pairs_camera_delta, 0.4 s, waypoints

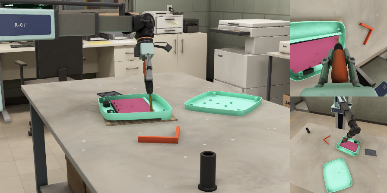R 13 -74 1665, 8 98 -19, 17 -20 -96, 30. Base. Camera 473, -1 -97 -23

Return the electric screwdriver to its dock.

position x=+2 y=+12 z=+3 rotation rx=+3.3 ry=-2.3 rz=-0.9 grip=-10 | base forward=+0 left=+0 turn_left=+0.0
